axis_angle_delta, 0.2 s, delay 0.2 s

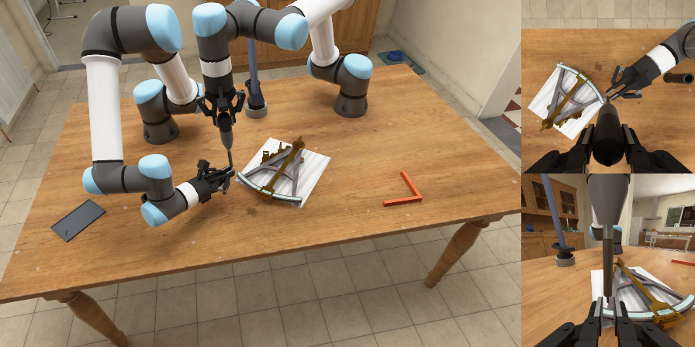R 453 -170 864, -61 77 -19, 78 62 1, 14. L 440 -154 1072, 0 1 -100, 0 -100 -1, 37. Camera 1204 -166 1625, -69 10 -72, 17 98 -3

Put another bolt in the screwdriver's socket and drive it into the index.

right position: 0.1 -0.2 0.0
left position: 0.0 0.0 0.1; gripper: 2.7
